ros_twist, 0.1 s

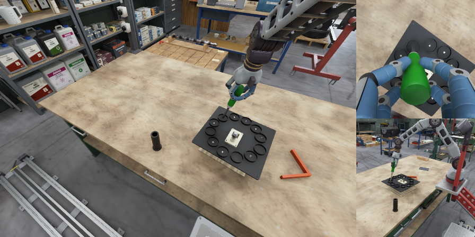R 808 262 274, 14 10 -98, 50 -87 -2, 11, tips 21 -14 144, 18 13 144, -18 4 141, -18 -5 142. Base. Head 30 48. Camera 247 229 684, 58 33 -74, 50 -87 0

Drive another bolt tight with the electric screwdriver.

twist: {linear: {x: -0.001, y: -0.001, z: 0.009}, angular: {x: 0.00, y: 0.00, z: 0.00}}
gripper: {position: 0.000}
thumb: {thumb_x: 0.000, thumb_y: 0.000, thumb_z: 0.000}
index: {index_x: 0.000, index_y: 0.000, index_z: 0.000}
middle: {middle_x: 0.000, middle_y: 0.000, middle_z: 0.000}
ring: {ring_x: 0.000, ring_y: 0.000, ring_z: 0.000}
cmd_vel: {linear: {x: 0.000, y: 0.000}, angular: {z: 0.00}}
head: {pan: 0.00, tilt: 0.00}
